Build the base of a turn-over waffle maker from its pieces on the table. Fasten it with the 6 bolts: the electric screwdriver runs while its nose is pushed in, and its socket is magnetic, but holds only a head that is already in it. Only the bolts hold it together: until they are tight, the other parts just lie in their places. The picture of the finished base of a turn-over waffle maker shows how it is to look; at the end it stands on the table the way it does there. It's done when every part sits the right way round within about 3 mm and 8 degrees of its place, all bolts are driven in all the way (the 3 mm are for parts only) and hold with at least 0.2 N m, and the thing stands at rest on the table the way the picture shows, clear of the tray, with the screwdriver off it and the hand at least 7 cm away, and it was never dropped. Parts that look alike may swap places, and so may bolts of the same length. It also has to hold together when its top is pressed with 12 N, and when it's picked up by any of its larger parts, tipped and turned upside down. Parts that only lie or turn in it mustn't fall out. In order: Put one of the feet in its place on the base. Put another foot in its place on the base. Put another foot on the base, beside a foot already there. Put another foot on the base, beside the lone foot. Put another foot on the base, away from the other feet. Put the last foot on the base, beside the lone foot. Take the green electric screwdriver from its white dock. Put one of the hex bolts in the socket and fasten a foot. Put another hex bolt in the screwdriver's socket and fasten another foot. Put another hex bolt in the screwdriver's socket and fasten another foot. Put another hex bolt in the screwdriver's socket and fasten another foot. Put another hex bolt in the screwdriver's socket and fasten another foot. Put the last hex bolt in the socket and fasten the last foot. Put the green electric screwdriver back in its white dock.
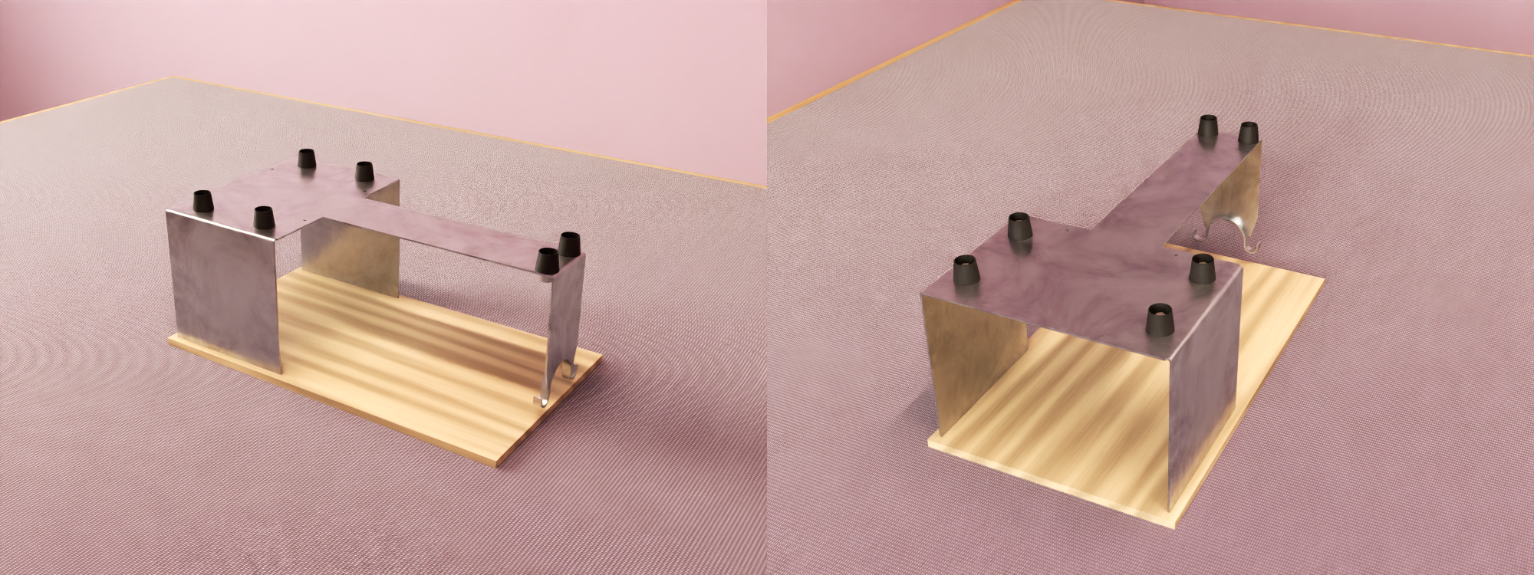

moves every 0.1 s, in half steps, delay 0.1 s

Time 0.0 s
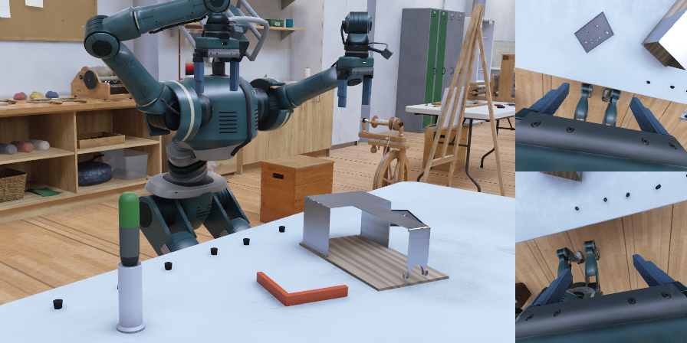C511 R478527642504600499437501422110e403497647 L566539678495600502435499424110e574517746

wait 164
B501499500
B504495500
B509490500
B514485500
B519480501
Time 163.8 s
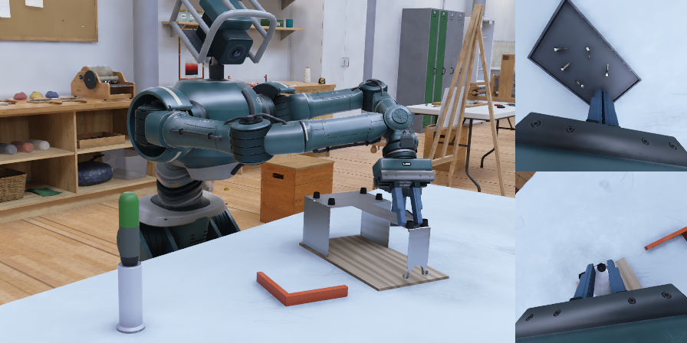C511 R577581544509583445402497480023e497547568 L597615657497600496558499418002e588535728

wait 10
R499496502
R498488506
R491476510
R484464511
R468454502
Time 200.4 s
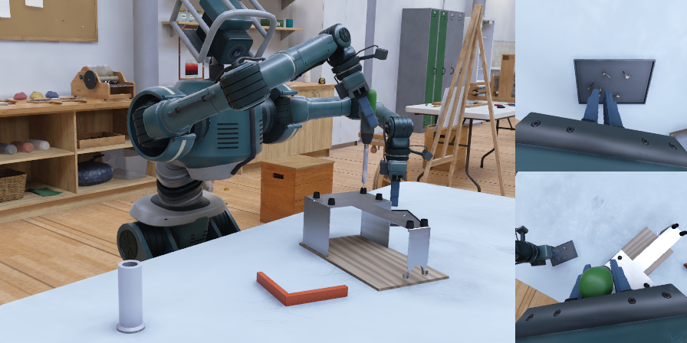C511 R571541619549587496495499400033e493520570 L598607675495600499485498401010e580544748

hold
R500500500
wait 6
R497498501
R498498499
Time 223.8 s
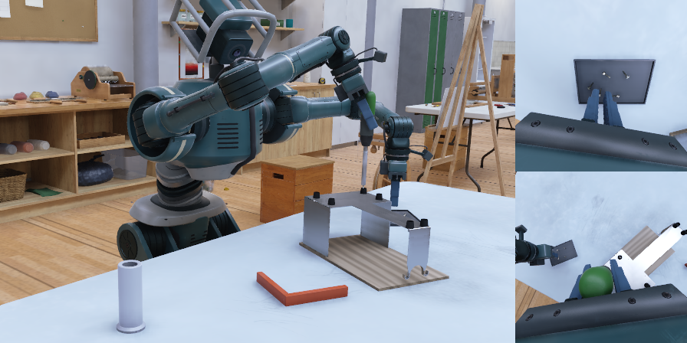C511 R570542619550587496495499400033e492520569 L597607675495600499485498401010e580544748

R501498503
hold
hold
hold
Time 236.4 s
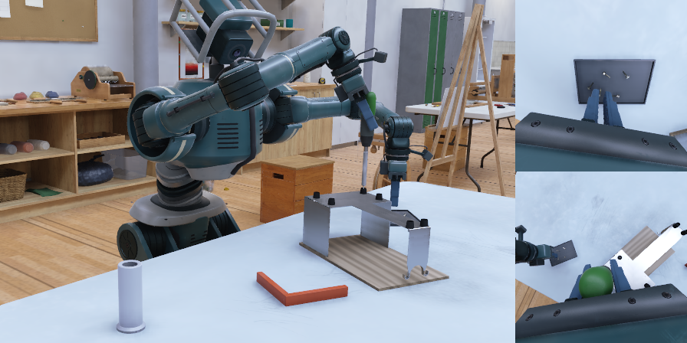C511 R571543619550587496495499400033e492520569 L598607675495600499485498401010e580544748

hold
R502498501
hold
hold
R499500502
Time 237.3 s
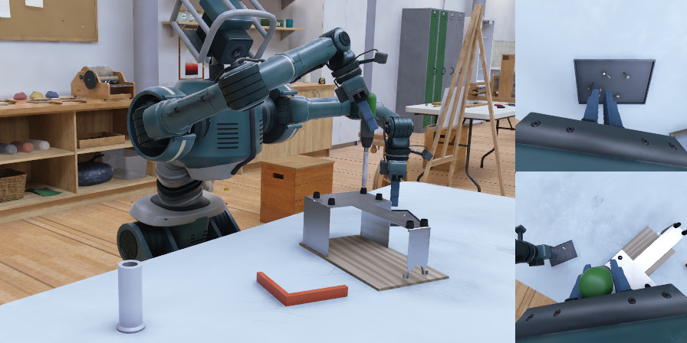C511 R571543619550587496495499400033e492520569 L598607675495600499485498401010e580544748

R498498499
R501500498
hold
hold
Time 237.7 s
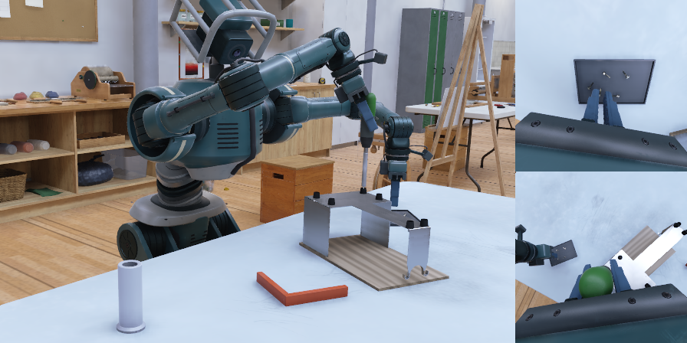C511 R571544619550587496495499400033e492520569 L598607675495600499485498401010e580544748

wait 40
L500502500
R501498503 L500508500
R501500503 L500514500
R501502503 L499516502
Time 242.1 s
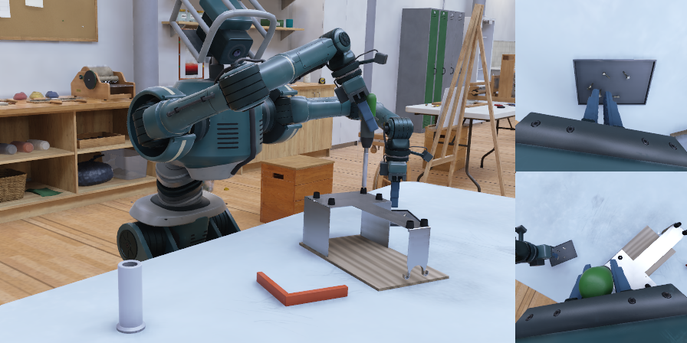C511 R571544619550587496495499400033e492520569 L597608675495600499485498401010e580544748

R500504500 L501518503
L502518501
R498500499 L500518500
L498514499
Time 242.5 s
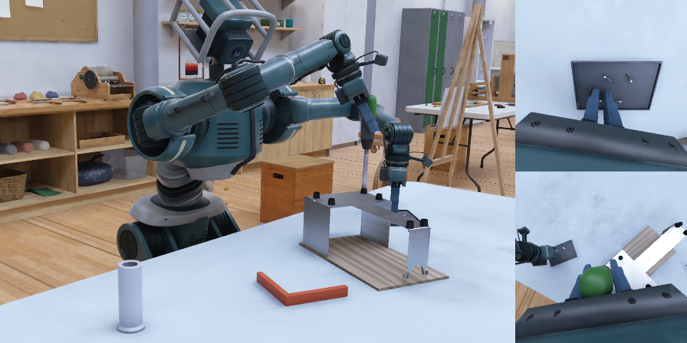C511 R571544619550587496495499400033e492521569 L598612675495600499485498401010e580545748

L498510499
L498506499
L500504500
L500502500
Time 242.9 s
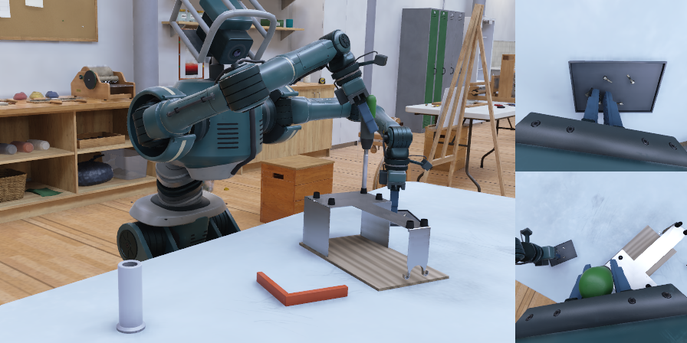C511 R571544619550587496495499400033e492521569 L597614675495600499485498401010e580545747

hold
L499500502500500500497
hold
L500500500
L500500500500500500505
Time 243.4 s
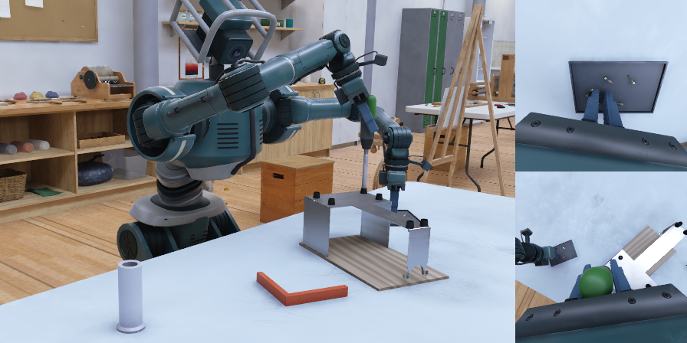C511 R571544619550587496495499400033e492521569 L597615675495600499485498401010e580545748

hold
hold
hold
hold
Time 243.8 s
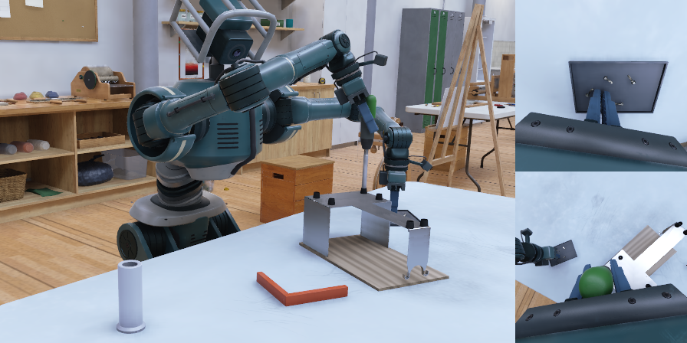C511 R571544619550587496495499400033e492521569 L597615675495600499485498401005e580545747

hold
L498500499
hold
L496500501
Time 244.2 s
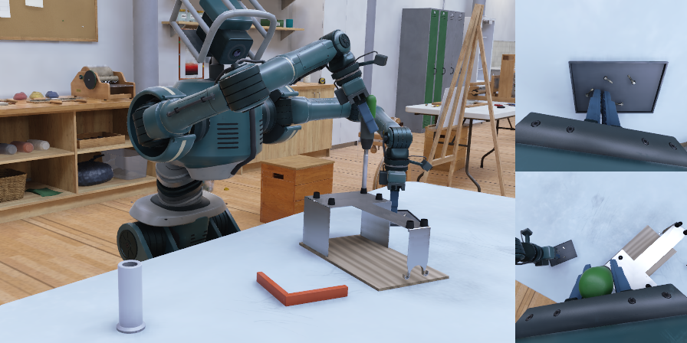C511 R571544619550587496495499400033e492521569 L597615675495600499485498401005e580545747

hold
hold
L500500500500500500495
hold
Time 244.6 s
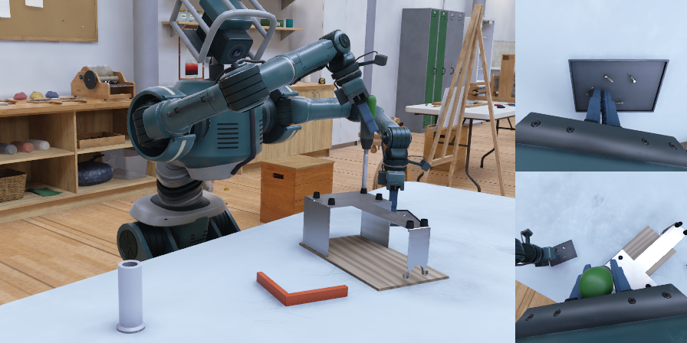C511 R571544619550587496495499400033e492521569 L597615675495600499485498401005e580545748

hold
hold
hold
hold
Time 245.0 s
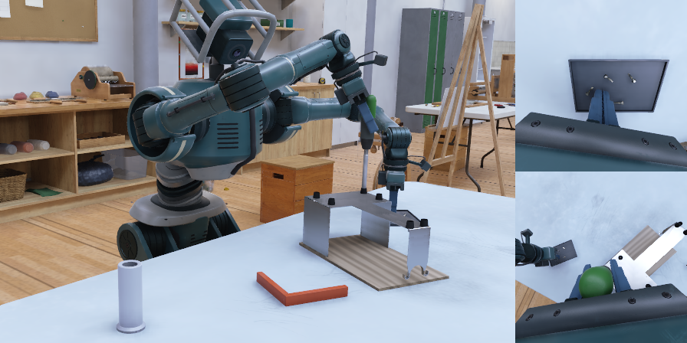C511 R571544619550587496495499400033e492521569 L597615675495600499485498401001e580545748

hold
hold
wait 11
R498500499
R496500499
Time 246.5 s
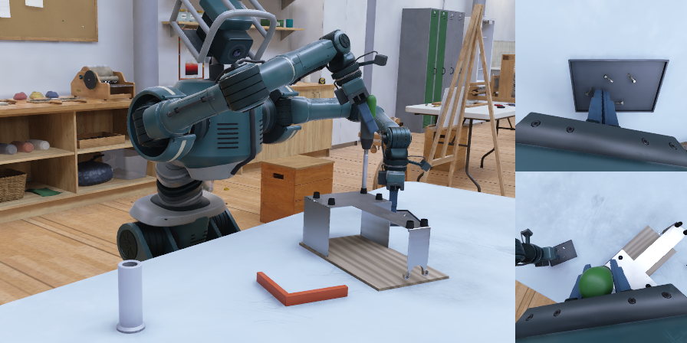C511 R571544619550587496495499400033e492521569 L597615675495600499485498401002e580545748

R496502499
hold
R498502499 L500502500
hold
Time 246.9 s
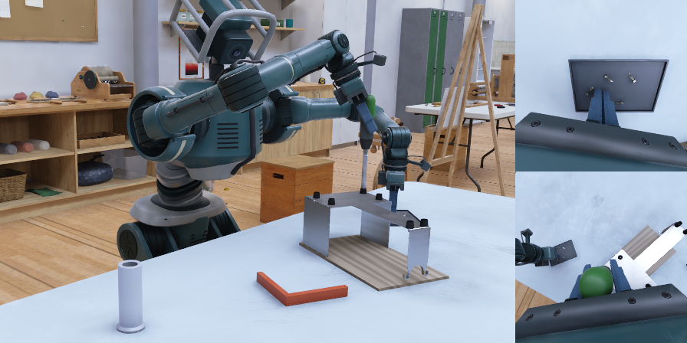C511 R570544619550586497495499400033e492521569 L597615675495600499485498401002e580545748

R499502497
hold
R503502499
hold
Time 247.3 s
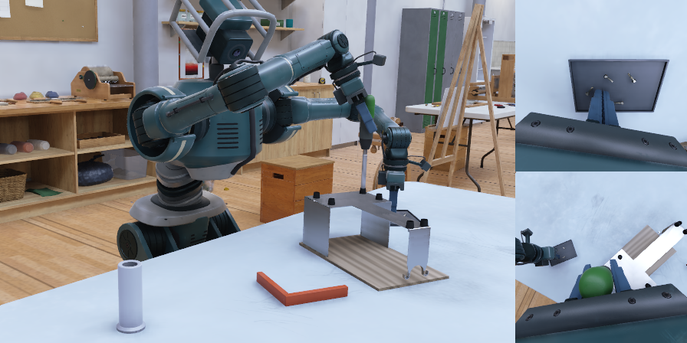C511 R570544619550587497495499400033e492521568 L597615675495600499485498401002e580545748

hold
R502502501
hold
R501502503
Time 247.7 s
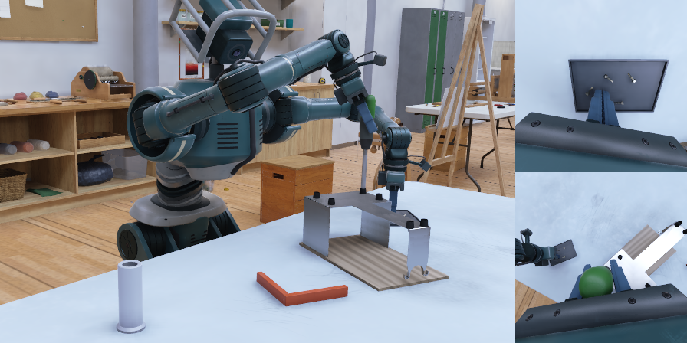C511 R570544619550587497495499400033e492521569 L597615675495600499485498401002e580545748

R499502502
R497502501
R499502497
hold
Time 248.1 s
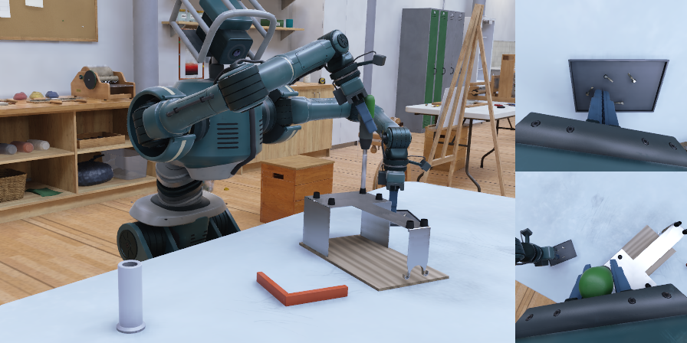C511 R570544619550586496495499400033e492521569 L597615675495600499485498401002e580545748

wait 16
R500500500
R501500498
R501502498
R503502497
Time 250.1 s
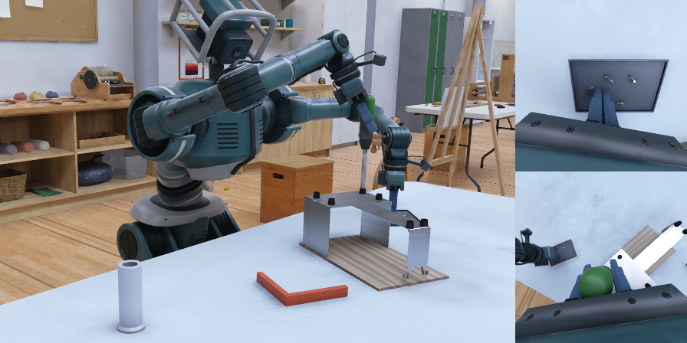C511 R570544619550587497495499400033e492521569 L597615675495600499485498401002e580545748

hold
R504502499
R503502503
R501502504
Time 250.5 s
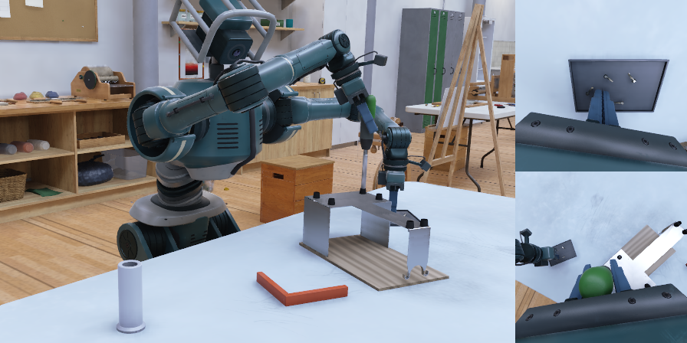C511 R570544619549587497494499400033e492521569 L597615675495600499485498401002e580545748

hold
R499502502
R497502501
R496502499
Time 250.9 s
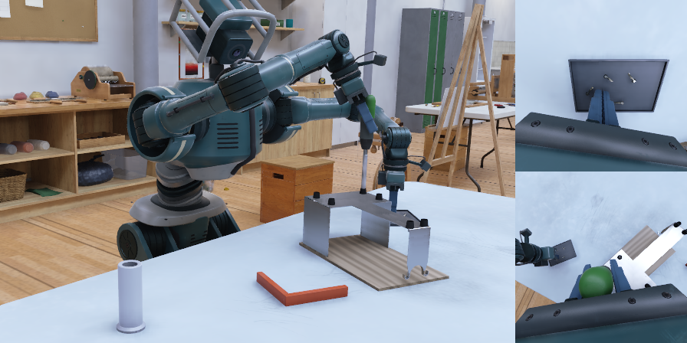C511 R570544619550587496495499400033e492521569 L597615675495600499485498401002e580545748

hold
R499502497
R501502498
R503502499
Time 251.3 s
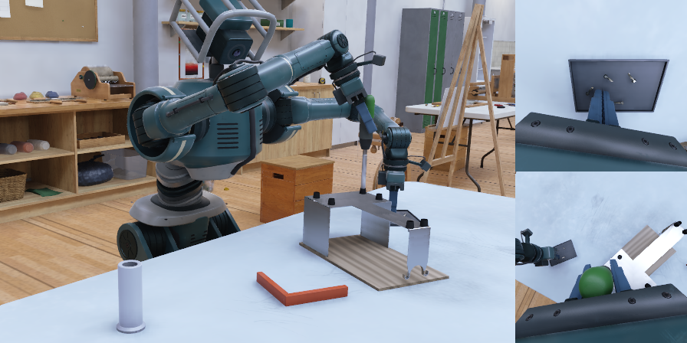C511 R570544619550586497495499400033e492521568 L597615675495600499485498401002e580545748

R504502501
hold
R503502503
hold
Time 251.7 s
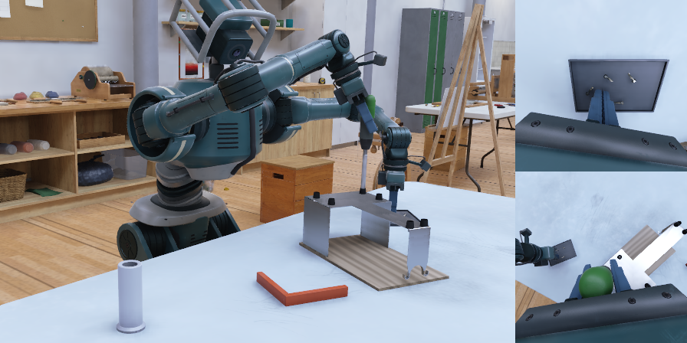C511 R570544619549587496495499400033e492521569 L597615675495600499485498401002e580545748

R501502504
hold
R499502502
R498500499
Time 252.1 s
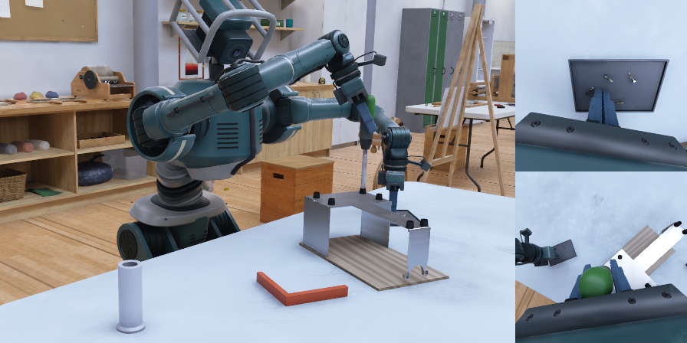C511 R570545619550587496495498400033e492521569 L597615675495600499485498401002e580545748

hold
hold
R502502501
hold
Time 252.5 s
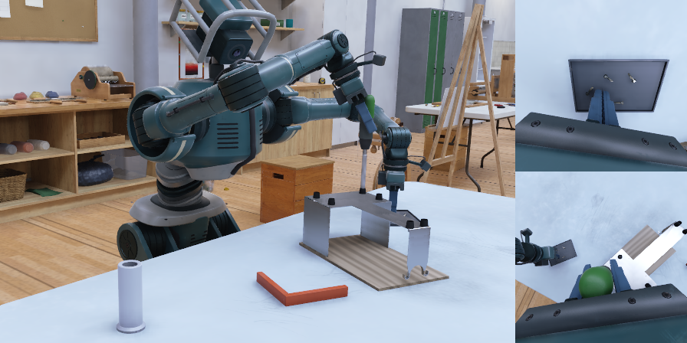C511 R570544619550587496495499400033e492521569 L597615675495600499485498401002e580545748

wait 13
R503500499
hold
hold
R502500501
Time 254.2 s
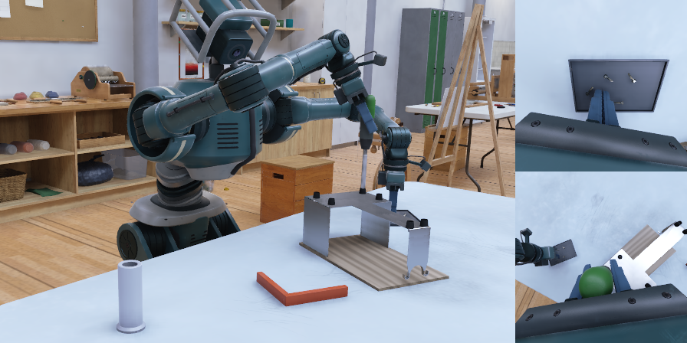C511 R570544619549587497495499400033e492521569 L597615675495600499485498401002e580545748

R504500501
R503500503
R499500504
R495500503
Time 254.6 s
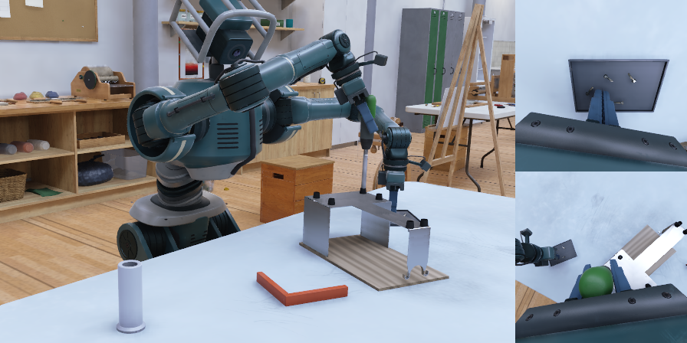C511 R571544619549587496495499400033e492521569 L597615675495600499485498401002e580545748

hold
R497500497
R499500496
R499500496
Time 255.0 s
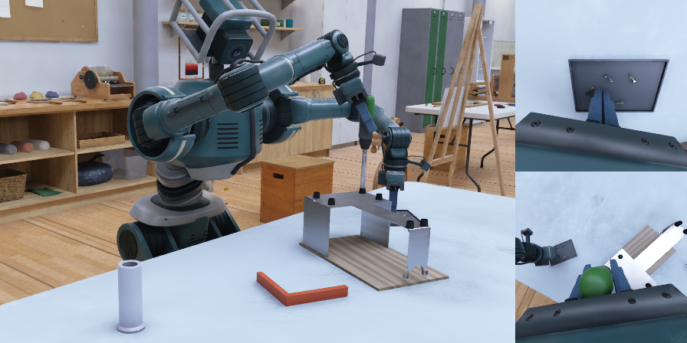C511 R570544620550587496495499400033e492521569 L597615675495600499485498401002e580545748

R501500496
R503500497
R504500499
R503500503
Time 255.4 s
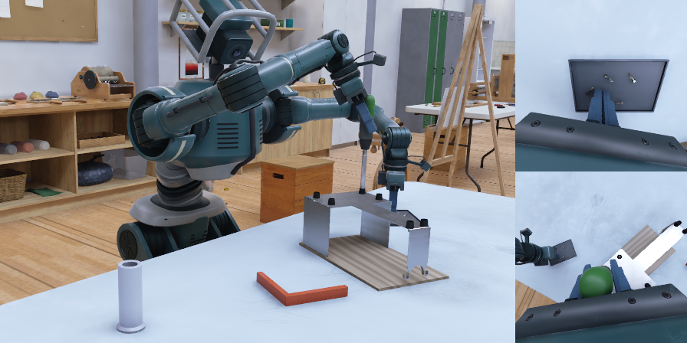C511 R570544619550587497495499400033e492521569 L597615675495600499485498401002e580545748

hold
R501500504
R499500504
R497500503
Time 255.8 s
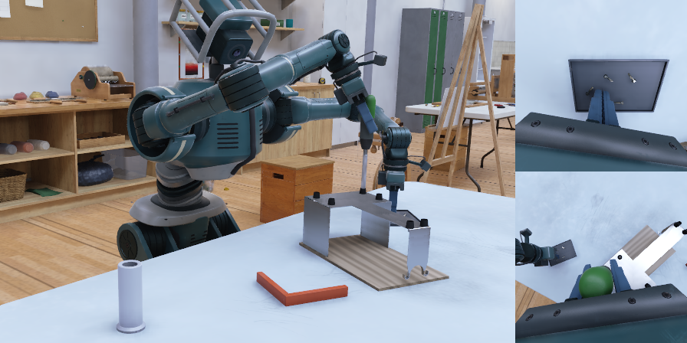C511 R570545619550587496495499400033e492521569 L597615675495600499485498401002e580545748

R496500499
hold
R499500497
R499500497
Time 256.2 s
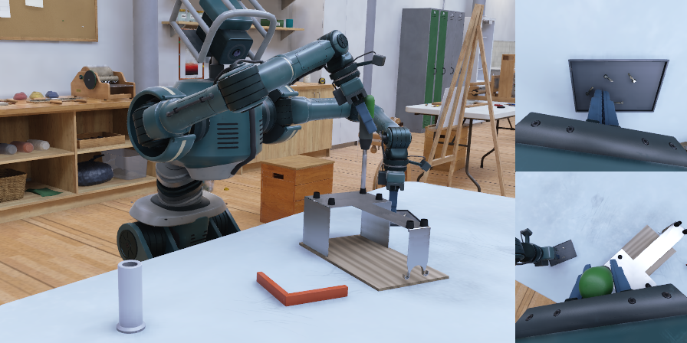C511 R570545619550586496494499400033e492521569 L597615675495600499485498401002e580545748

R501500498
R503500499
hold
R502498501
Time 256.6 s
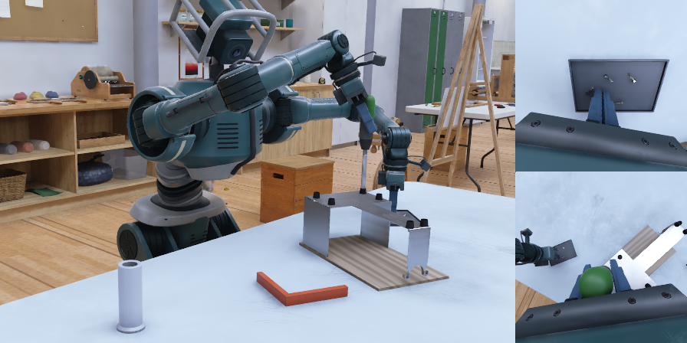C511 R570545619550587497495499400033e492521569 L597615675495600499485498401002e580545748

R501498503
hold
R499498504
hold
